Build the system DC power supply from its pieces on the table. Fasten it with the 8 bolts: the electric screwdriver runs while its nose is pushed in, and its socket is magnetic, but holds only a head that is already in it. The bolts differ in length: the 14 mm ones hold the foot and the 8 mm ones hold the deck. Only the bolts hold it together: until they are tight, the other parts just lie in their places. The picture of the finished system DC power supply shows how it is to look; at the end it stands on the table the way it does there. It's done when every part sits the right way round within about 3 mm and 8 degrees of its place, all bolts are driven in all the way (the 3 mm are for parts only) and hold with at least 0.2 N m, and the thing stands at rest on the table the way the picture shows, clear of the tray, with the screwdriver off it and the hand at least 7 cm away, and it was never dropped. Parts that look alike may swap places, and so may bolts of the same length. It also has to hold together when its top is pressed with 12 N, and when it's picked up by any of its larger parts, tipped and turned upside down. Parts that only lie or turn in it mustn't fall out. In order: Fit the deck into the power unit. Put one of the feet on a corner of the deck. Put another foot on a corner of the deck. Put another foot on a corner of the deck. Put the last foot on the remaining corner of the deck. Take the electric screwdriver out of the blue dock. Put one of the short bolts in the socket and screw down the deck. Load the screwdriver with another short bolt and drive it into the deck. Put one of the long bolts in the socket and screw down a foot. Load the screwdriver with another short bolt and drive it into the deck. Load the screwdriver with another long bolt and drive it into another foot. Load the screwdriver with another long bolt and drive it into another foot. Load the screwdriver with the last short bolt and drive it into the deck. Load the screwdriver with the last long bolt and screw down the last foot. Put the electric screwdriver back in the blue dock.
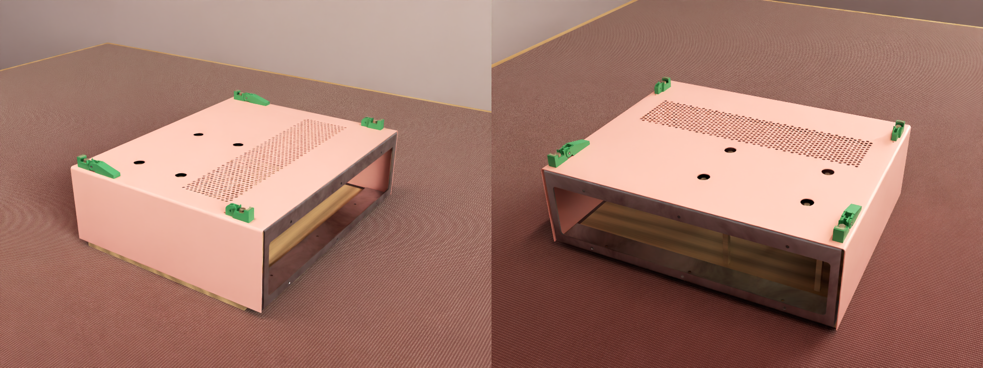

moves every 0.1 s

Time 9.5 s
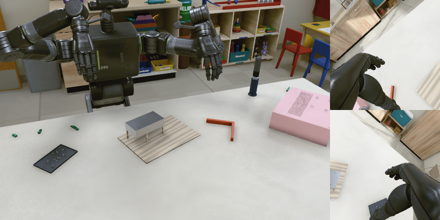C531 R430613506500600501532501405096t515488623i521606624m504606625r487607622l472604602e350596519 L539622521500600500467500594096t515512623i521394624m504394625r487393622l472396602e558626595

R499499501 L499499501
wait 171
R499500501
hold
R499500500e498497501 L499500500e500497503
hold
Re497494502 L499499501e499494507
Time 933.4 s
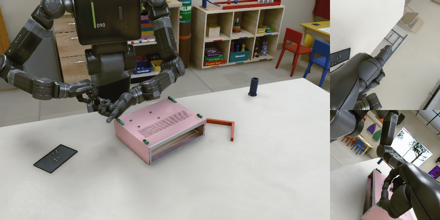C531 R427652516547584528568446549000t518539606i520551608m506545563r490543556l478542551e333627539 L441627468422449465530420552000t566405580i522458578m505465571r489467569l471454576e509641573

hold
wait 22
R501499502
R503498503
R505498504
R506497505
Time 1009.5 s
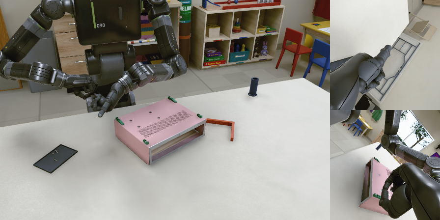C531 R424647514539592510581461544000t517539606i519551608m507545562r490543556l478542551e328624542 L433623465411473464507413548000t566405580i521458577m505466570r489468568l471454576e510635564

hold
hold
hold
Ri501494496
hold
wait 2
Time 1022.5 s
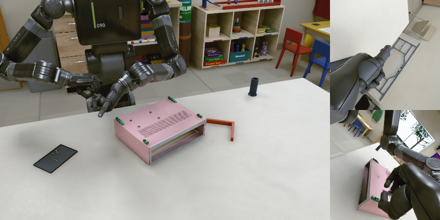C531 R427646514539592510581461545001t518535606i518560608m507543574r490541566l479539560e331625540 L433623465411473464507413548000t566405580i521458577m505466569r489468568l471454576e510635564

hold
hold
hold
hold
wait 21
L501498501
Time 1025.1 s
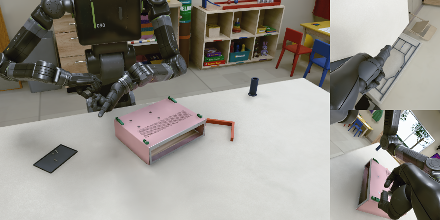C531 R427646514539592510581461545001t518535606i518560608m507543574r490541566l479539560e331625540 L433623465411473464507413548000t566405580i521458577m505466569r489468568l471454576e510635564

L503496497
L505494492
L506491496496501498500
L506490505491502497500
L507489514486504497500
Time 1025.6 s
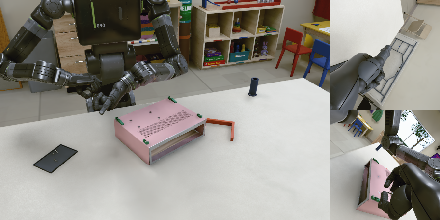C531 R427646514539592510581461545001t518535606i518560608m507543574r490541566l479539560e331625540 L435620464409472468506417556000t566405580i521458577m505466569r489468568l471454576e511634563

L508487518483505497500
L509486519481505496500
L509485518481505496500
L508485519481505496500
R500499501 L508484519481505496500
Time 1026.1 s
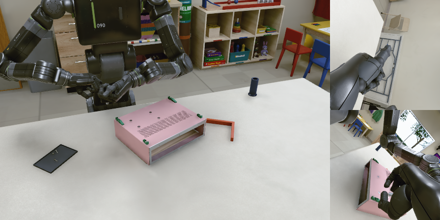C531 R427646514539592510581461545001t518535606i518560608m507543574r490541566l479539560e331625540 L439613474405471486507440580000t566405580i521458577m505466569r489468568l471454576e517636569

R496497506 L507484520481505496500
R492495512 L507486520481505496500
R494501504500504503500 L504488524481505496500
R500512489500510505500t500499500 L501491528481505496500
R507523475500515507500 L498496534481505496500
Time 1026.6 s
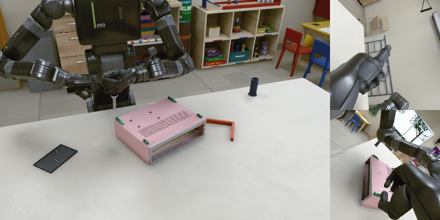C531 R425649513535593507586465537002t518535606i518560608m507543574r490541566l479539560e328624542 L440608486403476503511469595000t566405580i521458577m505466569r489468568l471454576e520638575

R512530469501517508500 L497498539481505496500
R516534466501518509500 L494501544481506496500
R517535466500518509500t500499500i500501499 L493503547481506496500
R517534468499518509500 L493505547481505496500
R517532470499517508500 L493506546481505496500
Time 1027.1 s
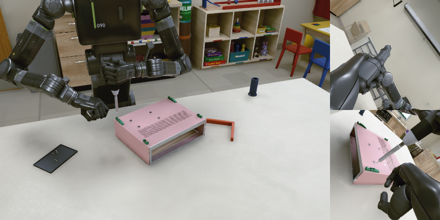C531 R432667496521598500597479508003t517534606i518560607m507543574r490541566l479539560e338630538 L437610509403487518518501598000t566405580i521458577m505466569r489468568l471454576e519644590

R515527476499514507500 L495512534486504497500
R513520481499511506500 L498519519492502499500
R508511489499507504500 L500516507
R503503496499503501500 L500507502
R500500500 L500500500500501499500
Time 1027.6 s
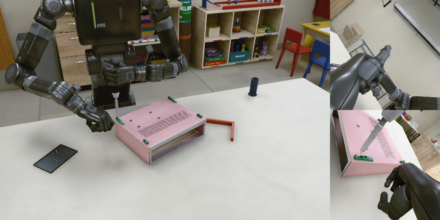C531 R436674490514599496599485494004t517533606i518561607m507543574r490541566l479539560e346634536 L436616517403490522520511597000t565405580i521458577m505466569r489468568l471454576e515647600

R500499501
hold
L501498501499500499500
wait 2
L500499500
hold
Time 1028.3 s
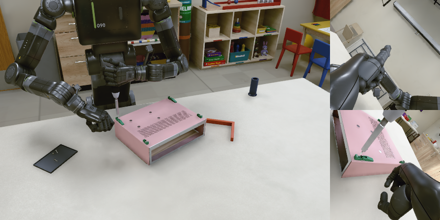C531 R436674490515599496599485495004t517533606i518561607m507543574r490541566l479539560e346634537 L436616517403491522521511597000t565405580i521458577m505466569r489468568l471454576e515647599

hold
hold
hold
hold
hold
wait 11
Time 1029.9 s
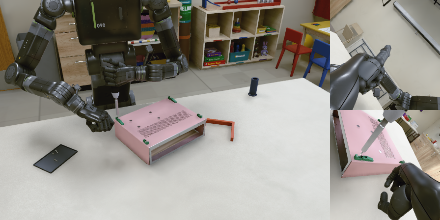C531 R436674490515599496599485495004t517533606i518561607m507543574r490541566l479539560e346634537 L436616516403491522521511597000t565405580i521458577m505466569r489468568l471454576e515647599

hold
hold
hold
hold
hold
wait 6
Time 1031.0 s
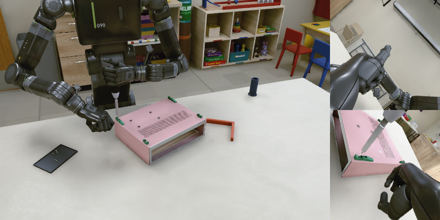C531 R436674490515599496599485495004t517533606i518561607m507543574r490541566l479539560e346634537 L436616516403491522521511597000t565405580i521458577m505466569r489468568l471454576e515647599

hold
hold
hold
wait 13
L500501501
L499504500
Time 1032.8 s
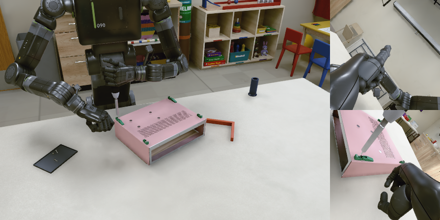C531 R436674490515599496599485495004t517533606i518561607m507543574r490541566l479539560e346634537 L436616516403491522521511597000t565405580i521458577m505466569r489468568l471454576e515647599

L499505500
L499504501
L500502501
hold
L501500501
L501501501
L501499500
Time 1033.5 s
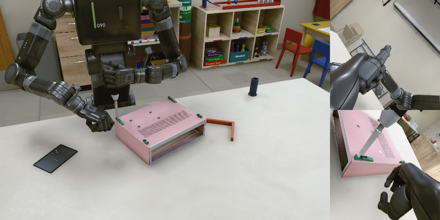C531 R436674490515599496599485495004t517533606i518561607m507543574r490541566l479539560e346634537 L435619517403491522521511597000t566405580i521458577m505466569r489468568l471454576e514647600

hold
hold
L500498501
hold
hold
hold
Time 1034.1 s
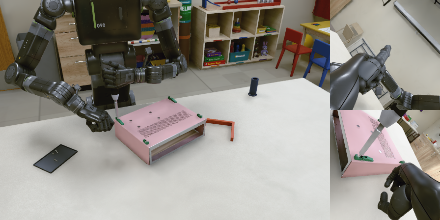C531 R436674490515599496599485495004t517533606i518561607m507543574r490541566l479539560e346634537 L435618517403491522521511597000t565405580i521458577m505466569r489468568l471454576e514647600

hold
L501499500
L502499500
L502500500
hold
L500499501
L499499501
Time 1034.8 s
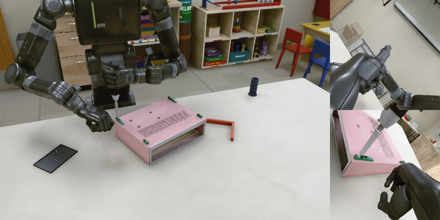C531 R436674490515599496599485495004t517533606i518561607m507543574r490541566l479539560e346634537 L435619516403491522521511597000t565405580i521459577m505466569r489468568l471454576e514647600

hold
L500500499
hold
L502499499
L502499501
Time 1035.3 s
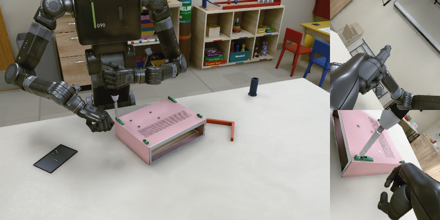C531 R436674490515599496599485495004t517533606i518561607m507543574r490541566l479539560e346634537 L435619516403491522521511597000t565405580i521459577m505466569r489468568l471454576e514648599

L502500502
hold
L501500502
L499499502
L498499501
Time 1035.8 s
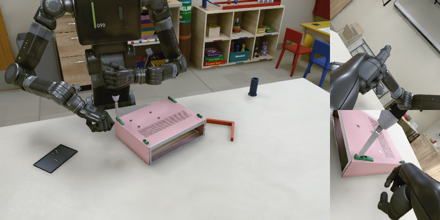C531 R436674490515599496599485495004t517533606i518561607m507543574r490541566l479539560e346634537 L435620517403491522521511597000t565405580i521459577m505466569r489468568l471454576e514648600

hold
L500500498
L501500498
L502500499
L503499501
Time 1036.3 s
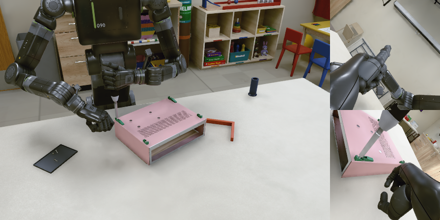C531 R436674490515599496599485495004t517533606i518561607m507543574r490541566l479539560e346634537 L435620516403491522521511597000t565405580i521459577m505466569r489468568l471454576e513648600

L503500502
L502500503
L500500503
L499499503
L498499501
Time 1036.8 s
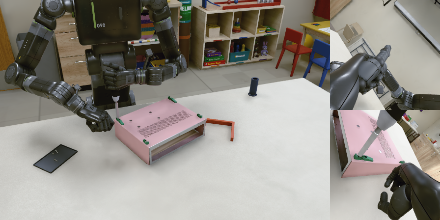C531 R436674490515599496599485495004t517533606i518561607m507543574r490541566l479539560e346634537 L435620517403491522521511597000t565405580i521459577m505466569r489468568l471454576e514648601

L498499499
L499499497
L501499498
L503500499
hold
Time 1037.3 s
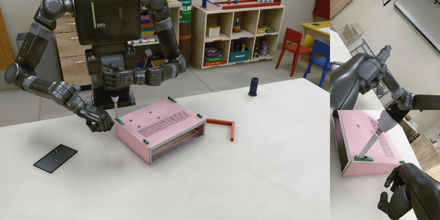C531 R436674490515599496599485495004t517533606i518561607m507543574r490541566l479539560e346634537 L435620516403491522521511597000t565405580i521458577m505466569r489468568l471454576e513648600

L501500502
hold
hold
L501499501
hold
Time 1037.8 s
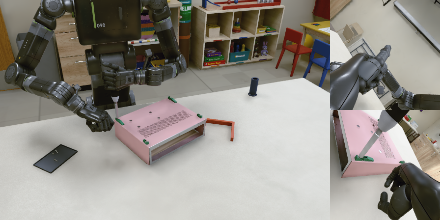C531 R436674490515599496599485495004t517533606i518561607m507543574r490541566l479539560e346634537 L435620516403491522521511597000t565405580i521459577m505466569r489468568l471454576e513648600

hold
hold
hold
Le483506505
hold
L501500501
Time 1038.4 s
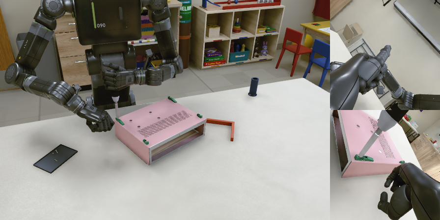C531 R437674490515599496599485495004t517533606i518561607m507543574r490541566l479539560e346634537 L435621516403491522521511597000t565405580i521459577m505466569r489468568l471454576e509649601

L501499502
L501499502
L499499501
L499499500
L499500499
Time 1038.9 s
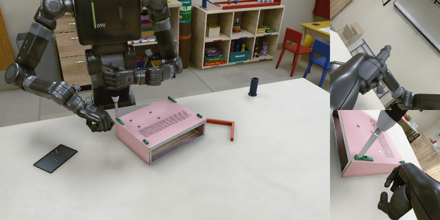C531 R436674490515599496599485495004t517533606i518561607m507543574r490541566l479539560e346634537 L435621517403491522521511597000t565405580i521459577m505466569r489468568l471454576e509649601

L501500499
L502499499
L503499501
L502500502
L500500503
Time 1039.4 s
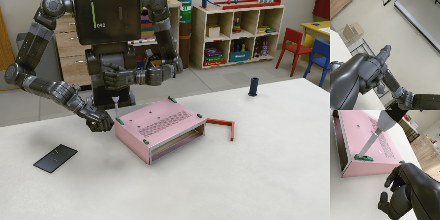C531 R436674490515599496599485495004t517533606i518561607m507543574r490541566l479539560e346634537 L435621516403491522521511597000t566405580i521459577m505466569r489468568l471454576e509649602

L499500502
L498499500
L499499498
L502499497
L503499499
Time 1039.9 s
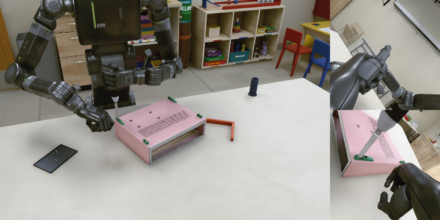C531 R436674490515599496599485495004t517533606i518561607m507543574r490541566l479539560e346634537 L435621516403491522521511597000t565405580i521459577m505466569r489468568l471454576e509649601

L503499501m500498495
L502499503
L500499504
L499500503i501500496
L498499500
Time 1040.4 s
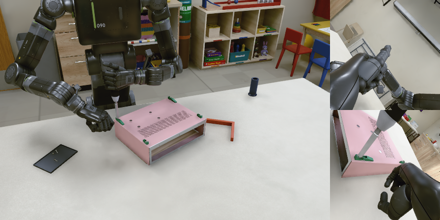C531 R436674490515599496599485495004t517533606i518561607m507543574r490541566l479539560e346634537 L435621517403491522521512597000t566405580i521459577m505466569r489468568l471454576e509649602

L499499497
L501499497i500500496
L503499498
L502499501r500499496
L501500502
